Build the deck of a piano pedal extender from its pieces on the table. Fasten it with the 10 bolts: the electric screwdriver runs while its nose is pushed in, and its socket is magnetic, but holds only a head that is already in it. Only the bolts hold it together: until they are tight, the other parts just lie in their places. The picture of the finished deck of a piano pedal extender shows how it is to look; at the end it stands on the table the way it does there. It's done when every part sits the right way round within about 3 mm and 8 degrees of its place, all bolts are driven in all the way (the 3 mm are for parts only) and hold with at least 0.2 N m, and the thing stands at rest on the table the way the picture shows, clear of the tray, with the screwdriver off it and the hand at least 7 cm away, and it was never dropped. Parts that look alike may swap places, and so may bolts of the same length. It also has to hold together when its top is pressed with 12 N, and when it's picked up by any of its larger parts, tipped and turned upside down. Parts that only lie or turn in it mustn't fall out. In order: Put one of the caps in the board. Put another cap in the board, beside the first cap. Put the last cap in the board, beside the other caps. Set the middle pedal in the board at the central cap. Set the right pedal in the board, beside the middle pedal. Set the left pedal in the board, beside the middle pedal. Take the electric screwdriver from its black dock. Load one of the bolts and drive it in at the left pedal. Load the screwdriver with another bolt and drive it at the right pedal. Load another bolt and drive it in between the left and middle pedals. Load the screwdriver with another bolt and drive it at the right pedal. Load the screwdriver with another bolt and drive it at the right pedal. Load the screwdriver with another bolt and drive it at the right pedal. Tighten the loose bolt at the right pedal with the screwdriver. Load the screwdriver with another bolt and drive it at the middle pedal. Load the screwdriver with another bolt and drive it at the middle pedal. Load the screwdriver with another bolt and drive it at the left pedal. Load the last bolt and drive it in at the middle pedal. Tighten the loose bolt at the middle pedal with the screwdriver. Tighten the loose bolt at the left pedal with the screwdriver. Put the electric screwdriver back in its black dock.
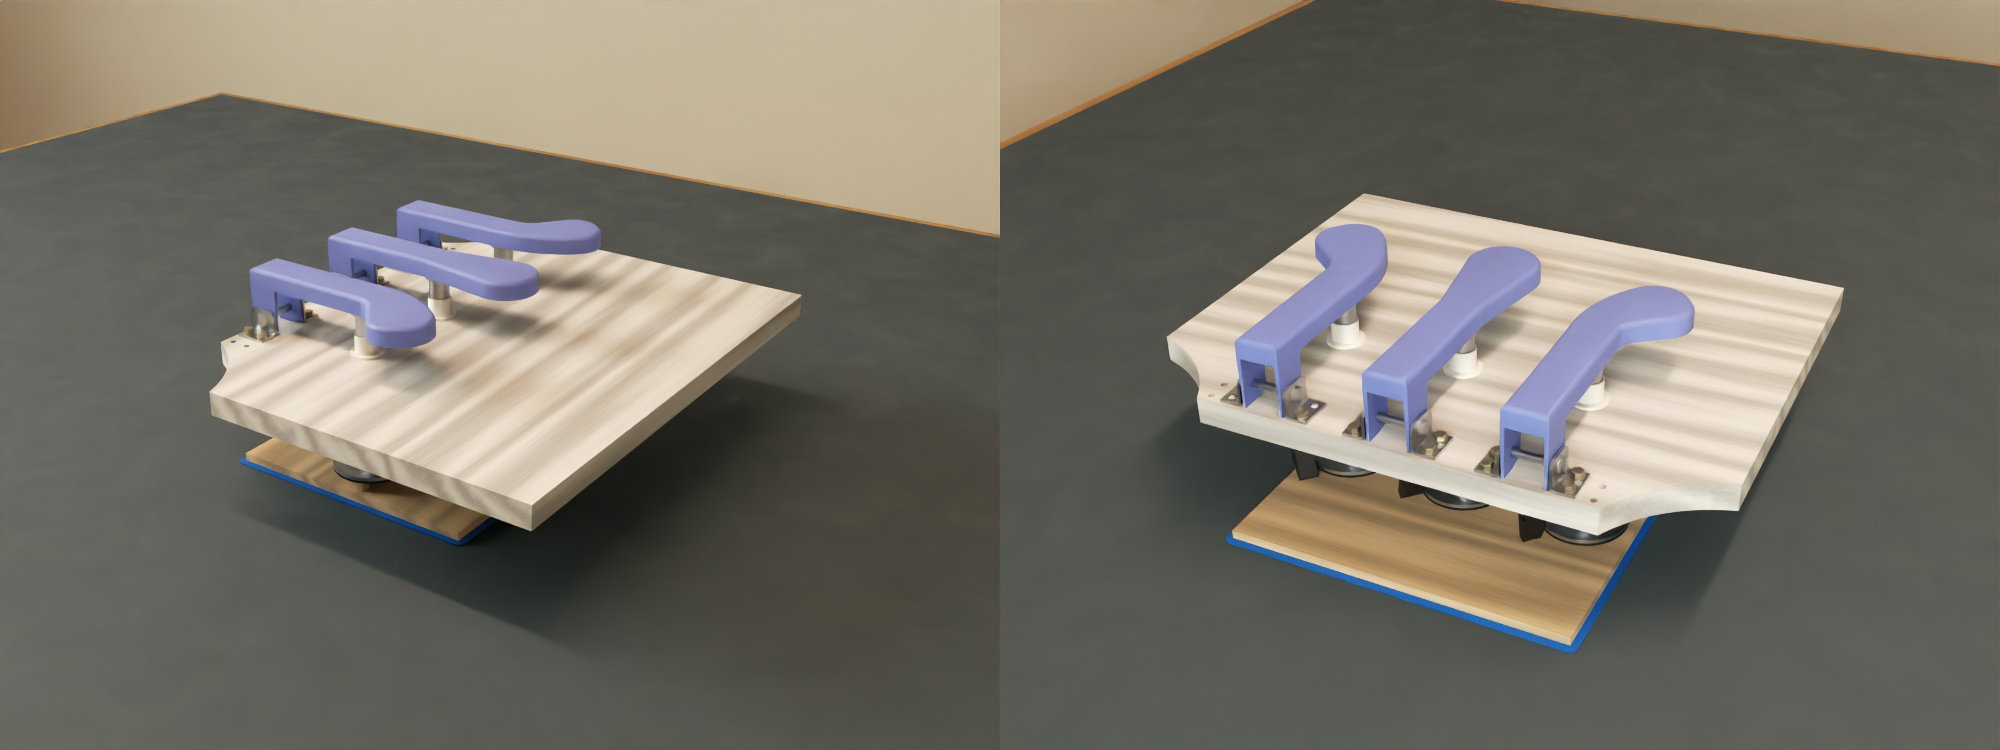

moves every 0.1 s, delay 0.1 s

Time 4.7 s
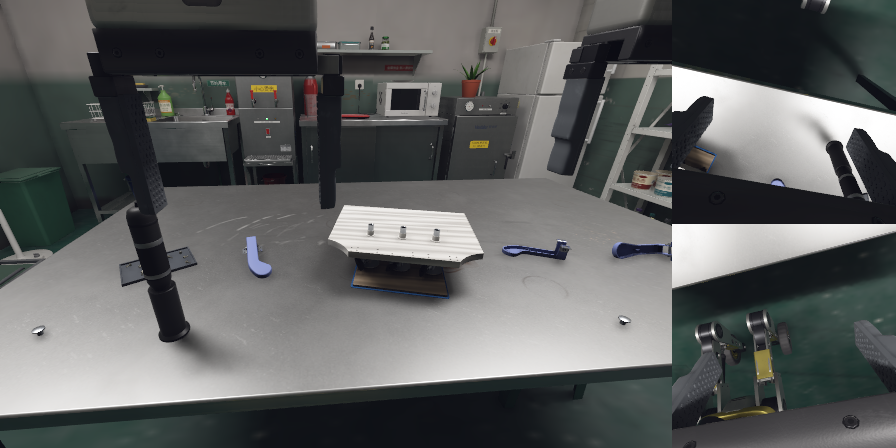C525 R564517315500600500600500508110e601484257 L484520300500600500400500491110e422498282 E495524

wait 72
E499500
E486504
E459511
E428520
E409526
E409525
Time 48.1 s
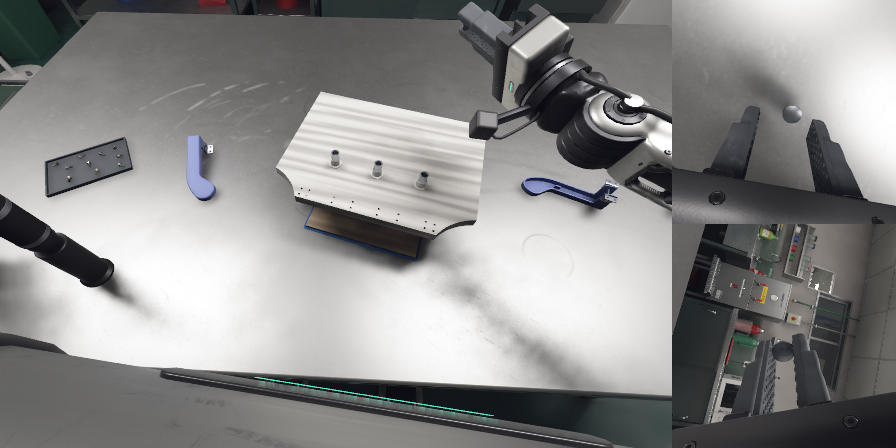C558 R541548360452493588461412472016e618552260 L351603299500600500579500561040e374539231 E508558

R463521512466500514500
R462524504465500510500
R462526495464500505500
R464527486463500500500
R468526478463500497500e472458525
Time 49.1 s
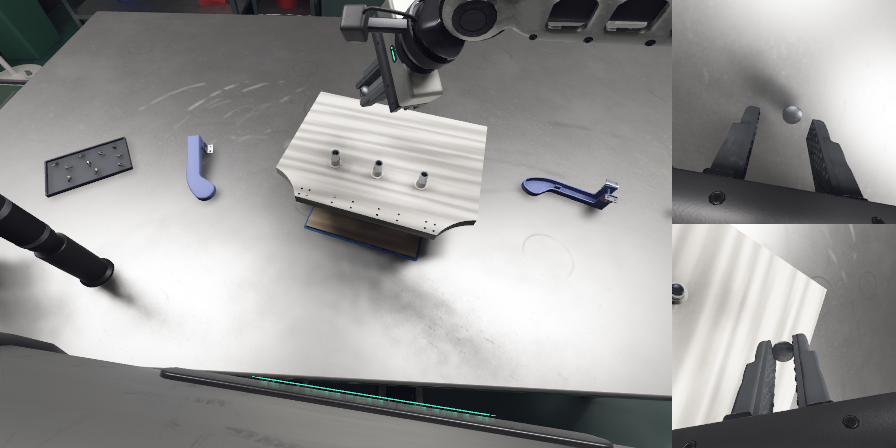C558 R511571349465583544473447580016e593515291 L351603299500600500579500561040e374539231 E508558

R511506456472505479500
R511507462477505482500
R509511472483504487500e482496506
R505515484490502493500
R502516494496501497500
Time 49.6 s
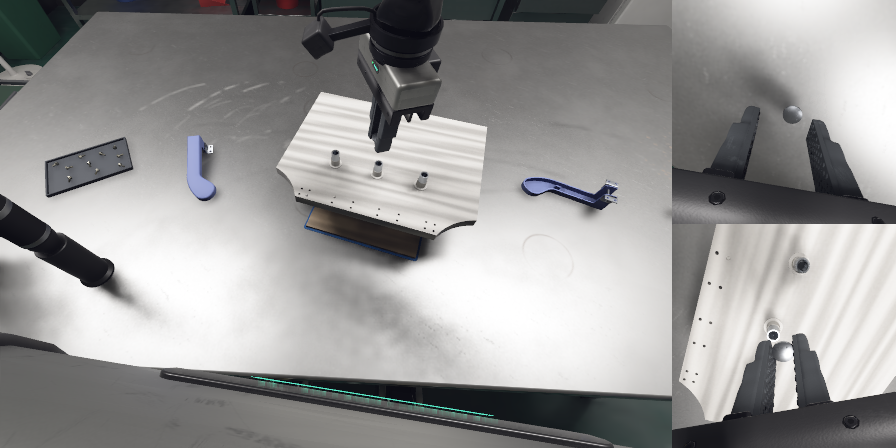C558 R516576329498600503471496596016e581509295 L351603299500600500579500561040e374539231 E508558

R501511499
R500504500
hold
hold
hold
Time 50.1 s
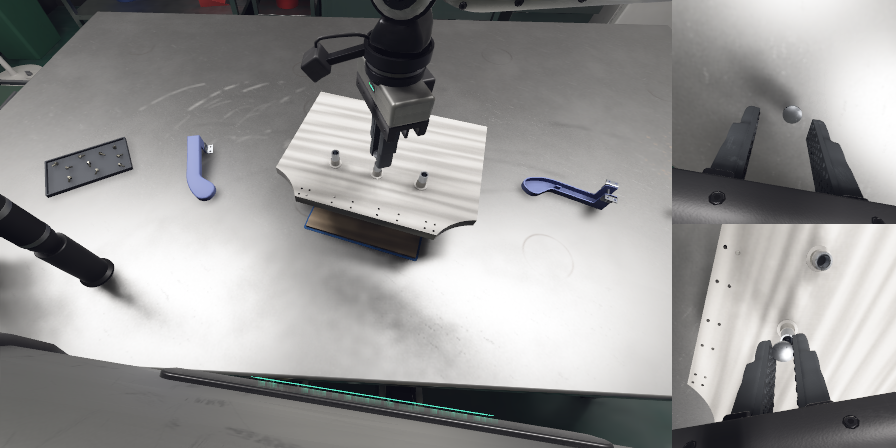C558 R516580327501600500472500596016e580511296 L351603299500600500579500561040e374539231 E508558

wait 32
R500501501
R501504502
R502507502
R502507502
R501505502
R500504501
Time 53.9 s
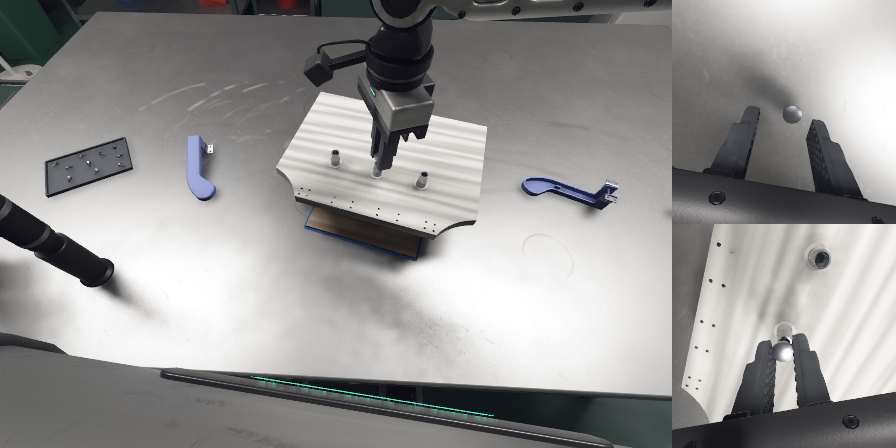C558 R517582328501600500472501596016e580512296 L351603299500600500579500561040e374539231 E508558

R500504500
R500504500
hold
R500505499
hold
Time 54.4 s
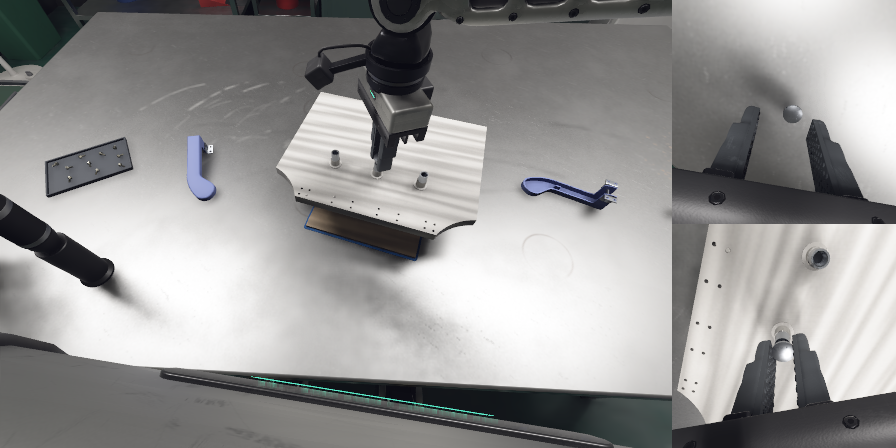C558 R517583328500600500472500596016e580513296 L351603299500600500579500561040e374539231 E508558

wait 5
R500503499
R500502499
hold
R501502499
hold
R501501500
hold
R501502501
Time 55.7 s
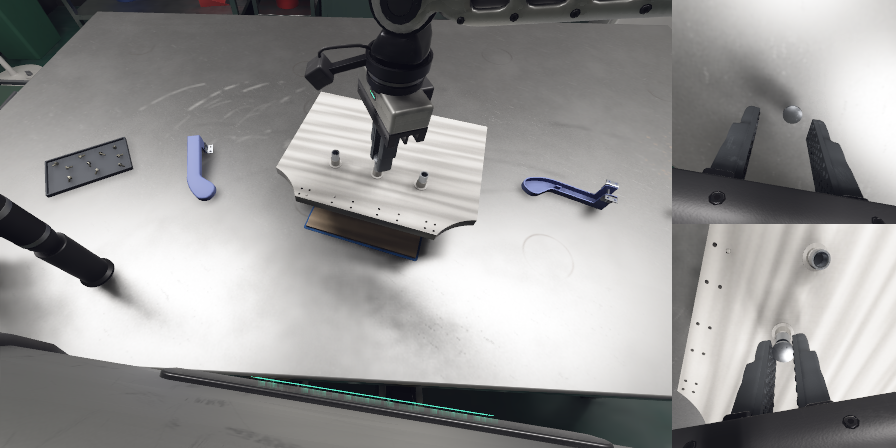C558 R517583328500600500472500596016e580513296 L351603299500600500579500561040e374539231 E508558

R500502501
hold
R499502501
hold
R499502500
hold
R499502499
hold
R499502498
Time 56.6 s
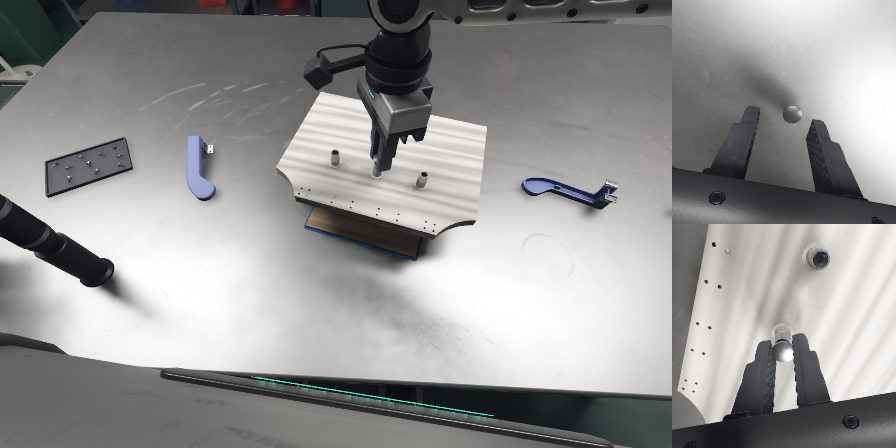C558 R517583328501600500472500596016e580513296 L351603299500600500579500561040e374539231 E508558

hold
R500503499
R500502501
hold
R500501500
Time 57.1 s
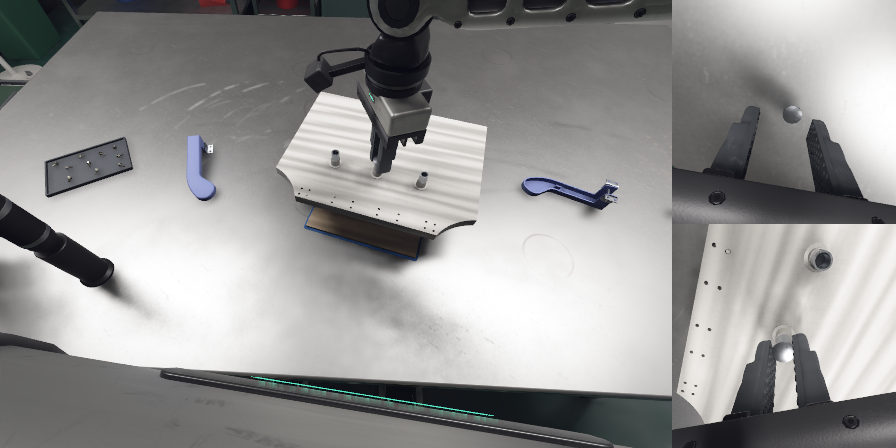C558 R517584328501600500472501596016e580513296 L351603299500600500579500561040e374539231 E508558

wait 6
R500502500
R500504500
R500505500
hold
R500502500
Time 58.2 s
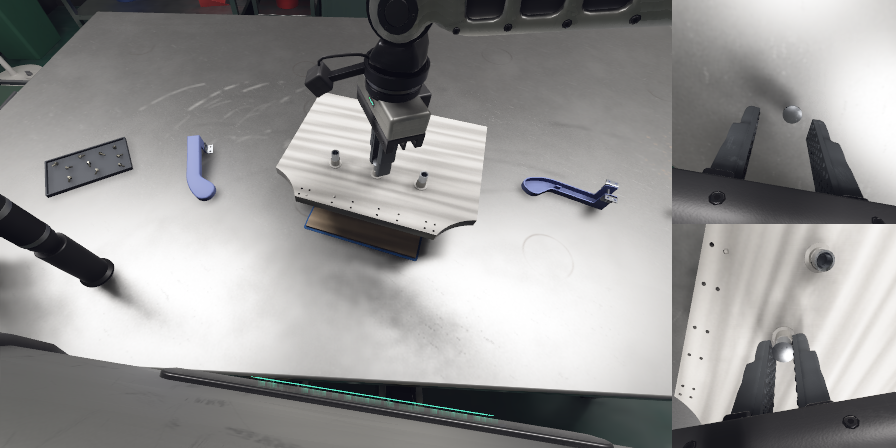C558 R517585328501600500472500596016e580514297 L351603299500600500579500561040e374539231 E508558

hold
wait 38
L501502501
L502503502
L502504503
L502504502
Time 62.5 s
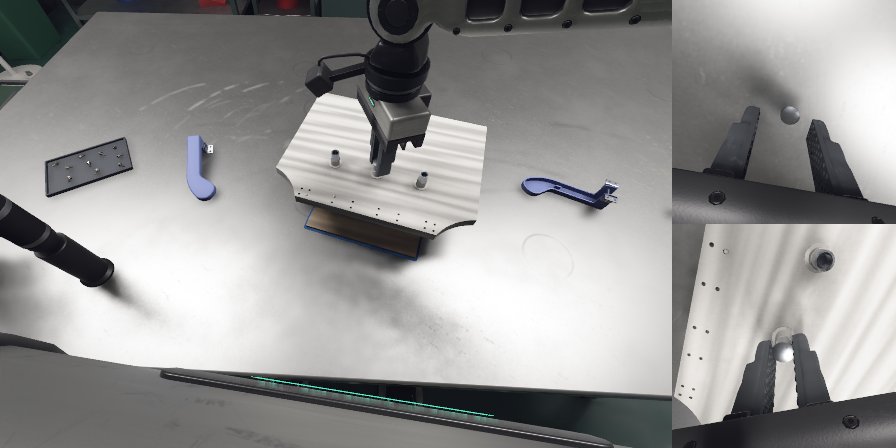C558 R517585328501600500472500596016e580514297 L352604300500600500579500561040e374539232 E508558

L503505501
L503505501
L502505501
L501505501
L500506500
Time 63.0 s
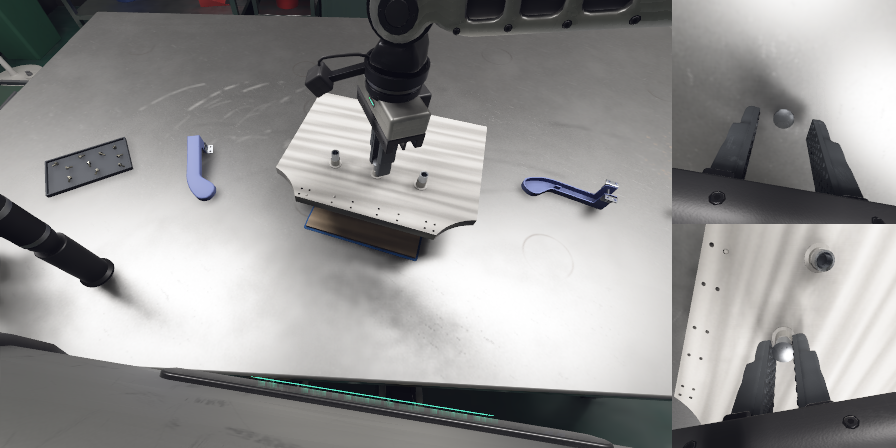C558 R517585328500600500472500596016e580514297 L353607300500600500579500561040e373539232 E508558

L500506500
L500506500
L500505500
L500505500
L500506500
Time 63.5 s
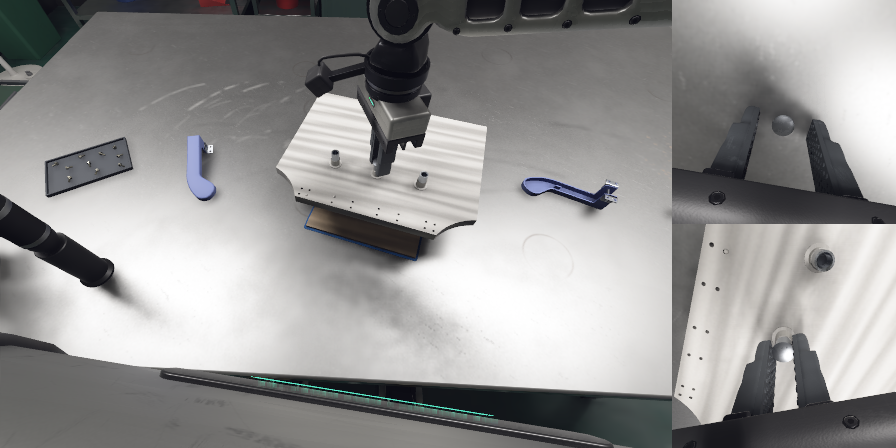C558 R517585328500600500472500596016e580514297 L353610300500600500579500561040e373539233 E508558

L500506500
R500500500 L500500500
hold
hold
hold
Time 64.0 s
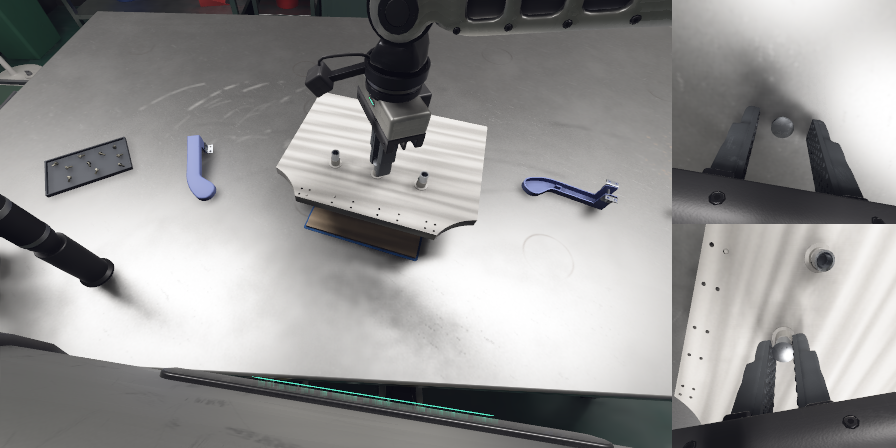C558 R517585328501600500472501596016e580514296 L353610300500600500579500561040e373538233 E508558

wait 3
L499501500
L499501500500500500494
hold
L499501500500500500494
hold
L500501500500500500494
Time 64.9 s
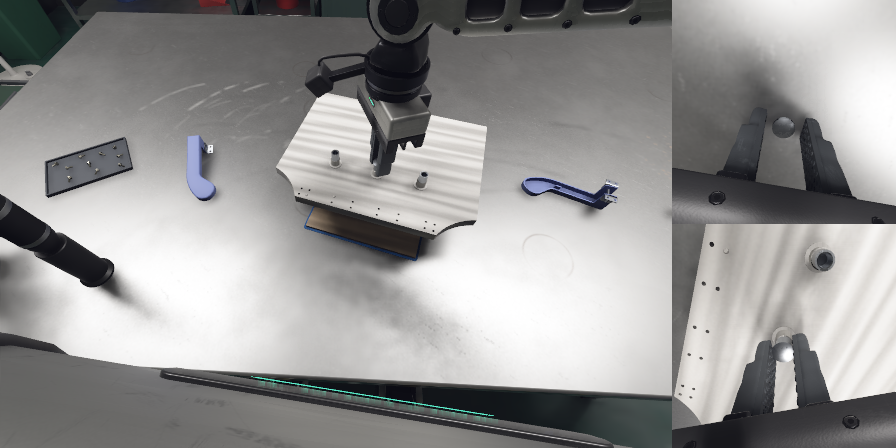C558 R517585328501600500472500596016e580514296 L353610300500600500579500561029e373538233 E508558

hold
L500501500500500500494
hold
L500501500500500500494
hold
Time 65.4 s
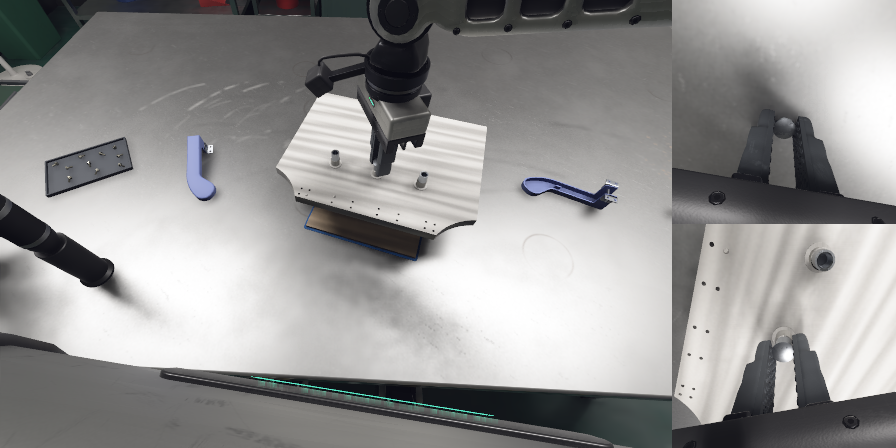C558 R517585328501600500472500596016e580514297 L353610300500600500579500561016e373538233 E508558

hold
hold
L500501500500500500494
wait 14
R500500500500500500515
R500500500500500500514 L500496500
L500488500
L505480503500502500500
L513476507500505500500
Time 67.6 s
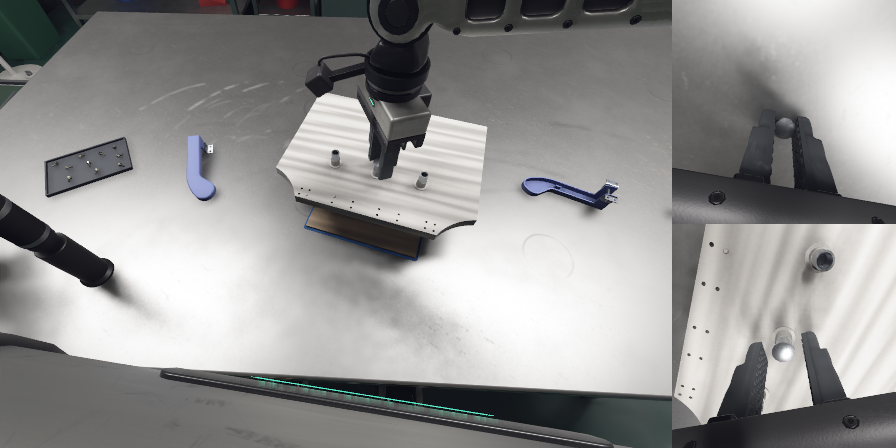C558 R517585328501600500472500596030e580514296 L353608300500600500579500561015e373538232 E508558

R500494500 L522476513500509500500
R501486500 L531477518500513500500e498497511
R506480499 L538476522499516499500
R514478500500500500510 L542475525500517499500
R527482501 L545475525500517500500
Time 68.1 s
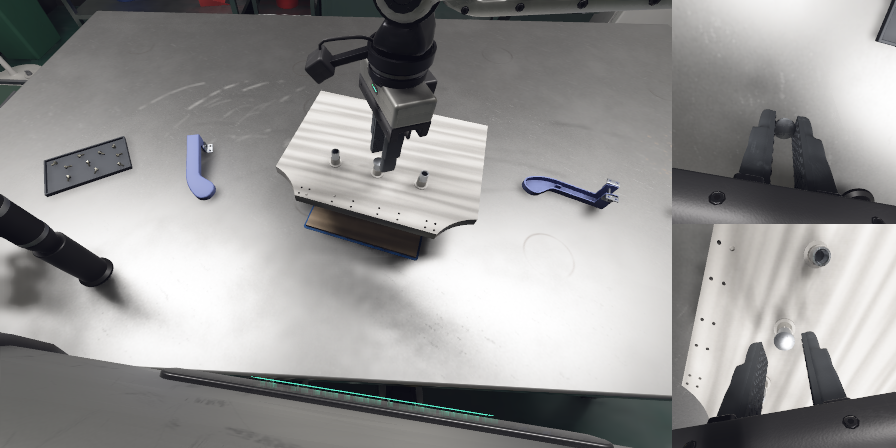C558 R518580327501600500472500596030e581511295 L366595308500600500589500545015e373536236 E508558

R538488500e530493485 L546477524500518500500
R548493499 L546479522500518500500
R553495497 L547481520500518499500
R555495495e539500472 L548483518500519499500
R555495494 L548482518500519500500
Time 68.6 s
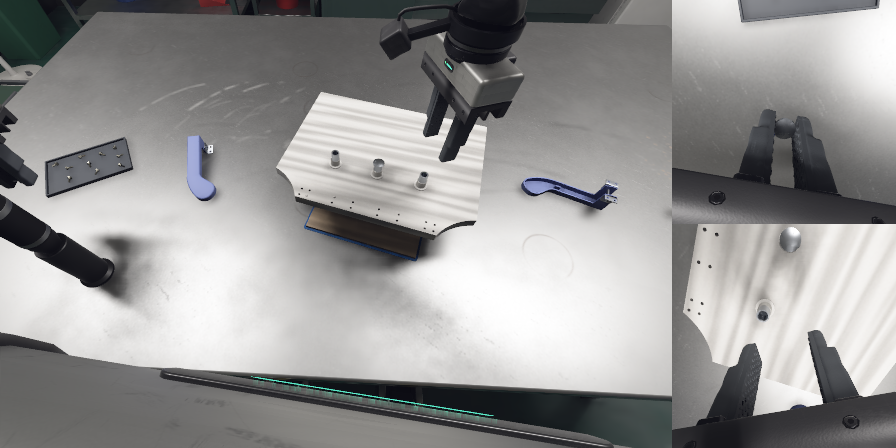C558 R539574327500600500472500596040e598510287 L390583320500600500599500514015e372529250 E508558

R555497493 L547483518500519500500
R555499493e530504468 L547484517500519499500e511480535
R553501492 L549486515500519499500
R552503491 L551487512501519500500
R552505489 L553491510500520500500
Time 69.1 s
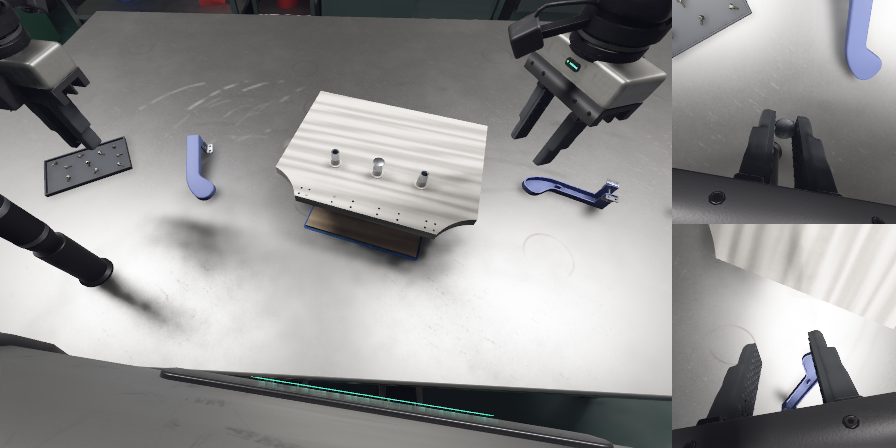C558 R568572323500600500472500596040e616511270 L416574329500600500598500478015e377519269 E508558

R552507487e520508466 L553491511500520499500
R552508484 L553493509500520499500
R552509482 L553494506500520500500
R552511480 L553496504500519500500
R551513479 L553497503500519499500
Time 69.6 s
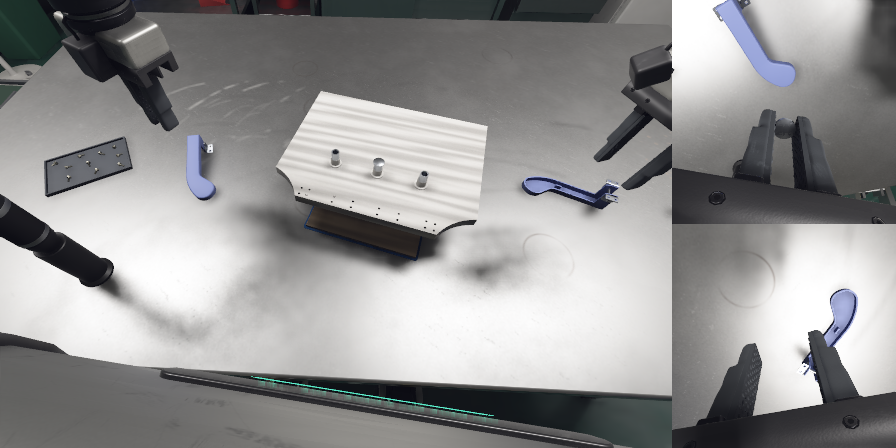C558 R596576316500600499472500596040e626517251 L444570334499600500583500444015e390510288 E508558

R550514478 L553499501500520499500
R548514477 L553501501500519500500e537491527
R547515476 L553503500500519500500
R546518475 L554504498500519499500
R545520474 L553506495500519499500
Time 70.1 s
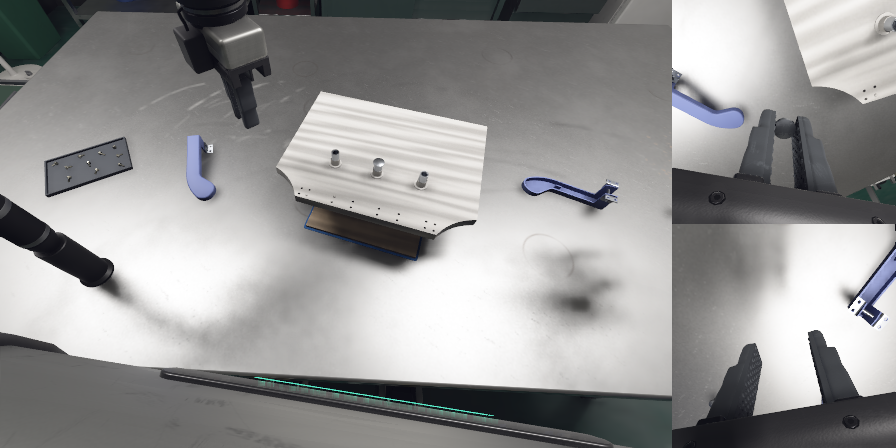C558 R622584304500600499472500596040e631523233 L472570335499600499558500419015e409506303 E508558

R544522473 L552507495501518499500
R543523471 L545509496501515499500
R542523471 L533511497500512500500
R539523472 L520514498500508500500e519504506
R536523472 L509518499
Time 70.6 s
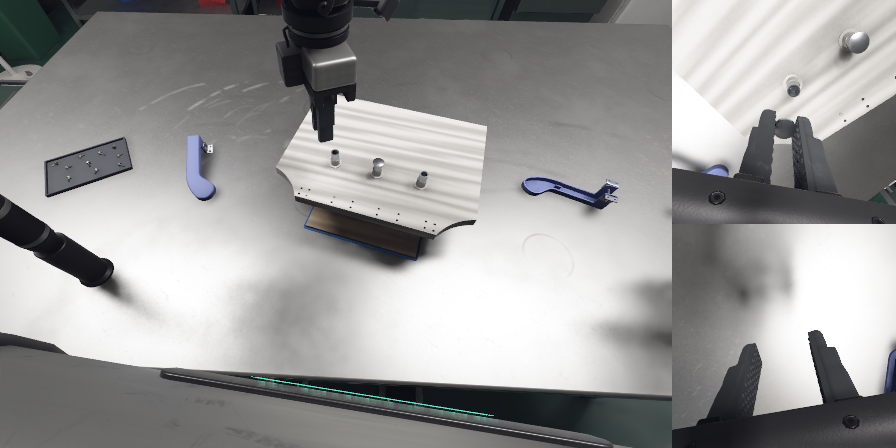C558 R645595289499600499472501596040e631527220 L497574333499600500531500405015e429508312 E508558

R530519476 L502515500
R522513482
R513507490
hold
R501500499
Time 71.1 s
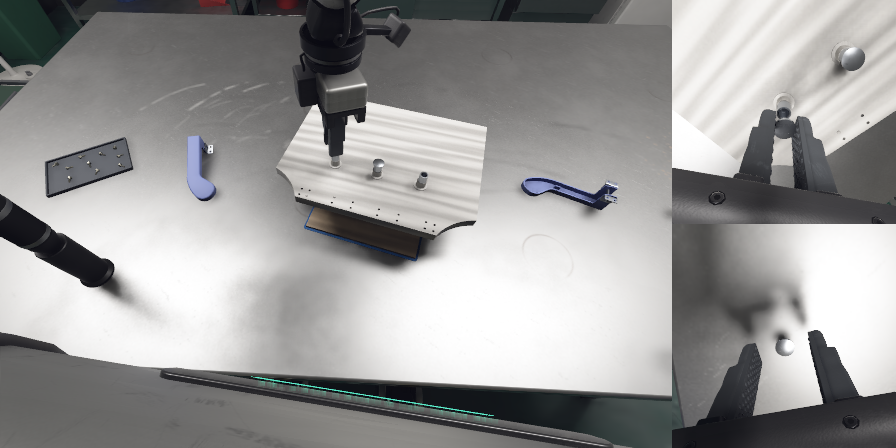C558 R659604278500600499472501596040e630528216 L500580333500600500528500404015e432510313 E508558

hold
hold
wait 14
L501503500
L501506501
L501507501
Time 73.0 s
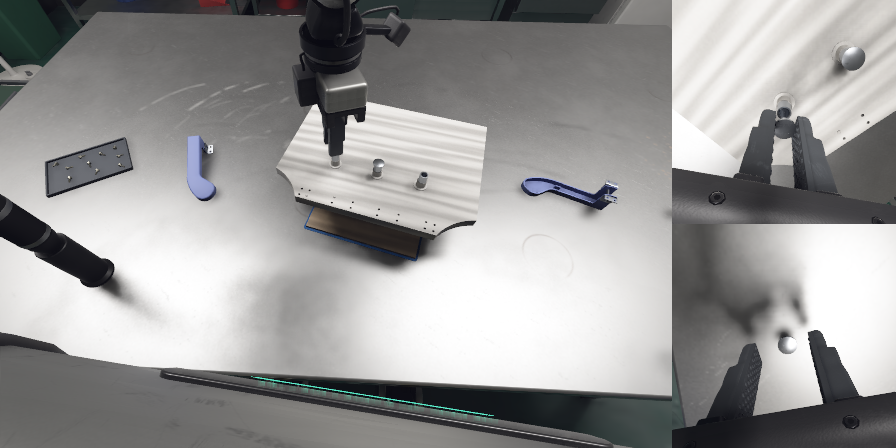C558 R660604278500600499472501596040e630528216 L500580333500600500529500404015e432510313 E508558

L501505501
L500504500
L500504500
L500504500
L500503500
